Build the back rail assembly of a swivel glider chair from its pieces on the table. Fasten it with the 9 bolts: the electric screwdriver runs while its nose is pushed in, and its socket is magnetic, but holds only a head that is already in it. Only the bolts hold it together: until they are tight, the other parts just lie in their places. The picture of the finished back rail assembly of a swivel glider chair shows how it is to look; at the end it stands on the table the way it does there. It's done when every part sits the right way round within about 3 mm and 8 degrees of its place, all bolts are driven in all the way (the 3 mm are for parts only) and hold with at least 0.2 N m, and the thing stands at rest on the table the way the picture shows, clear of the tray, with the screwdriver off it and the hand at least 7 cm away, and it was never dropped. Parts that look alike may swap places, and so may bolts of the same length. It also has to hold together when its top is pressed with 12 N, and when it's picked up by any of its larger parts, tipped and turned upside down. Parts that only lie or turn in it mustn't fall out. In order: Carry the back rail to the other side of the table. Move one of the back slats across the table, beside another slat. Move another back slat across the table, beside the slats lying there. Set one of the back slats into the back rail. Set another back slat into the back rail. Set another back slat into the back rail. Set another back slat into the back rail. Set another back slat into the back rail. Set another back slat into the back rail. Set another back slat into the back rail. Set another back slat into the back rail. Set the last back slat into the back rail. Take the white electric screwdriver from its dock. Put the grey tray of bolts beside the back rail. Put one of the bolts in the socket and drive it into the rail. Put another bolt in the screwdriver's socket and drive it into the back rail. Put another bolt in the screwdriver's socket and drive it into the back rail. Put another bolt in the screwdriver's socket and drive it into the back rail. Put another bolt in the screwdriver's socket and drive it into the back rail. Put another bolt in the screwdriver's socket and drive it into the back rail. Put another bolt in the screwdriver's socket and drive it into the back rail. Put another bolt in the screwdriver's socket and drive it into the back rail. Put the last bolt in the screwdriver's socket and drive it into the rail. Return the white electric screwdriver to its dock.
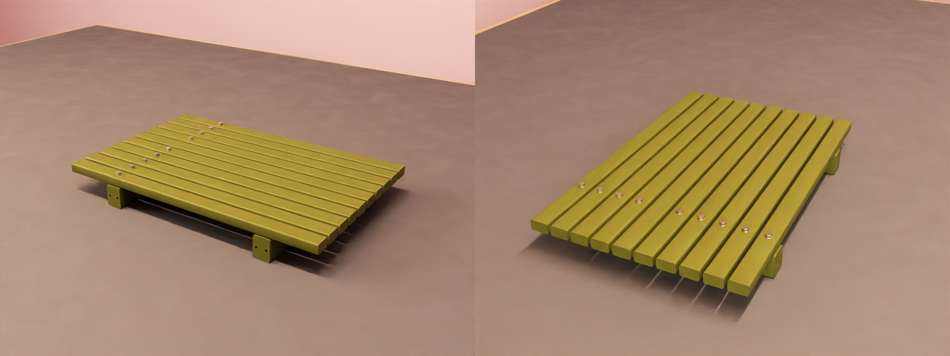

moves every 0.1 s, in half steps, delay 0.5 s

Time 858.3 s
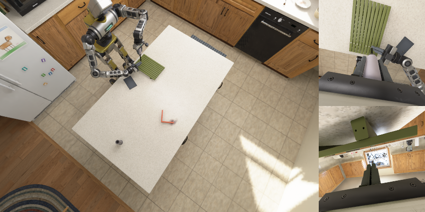C573 R458821475571509569430500572002e348803428 L459780474499600500441500420034e468738544

L500506503
L500506503
L501506501
hold
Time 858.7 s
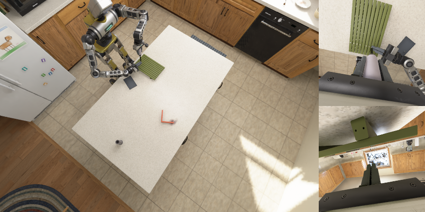C573 R458821475571509569430500572002e348803428 L458783474499600500440500420034e469740545

L501500501
hold
hold
hold
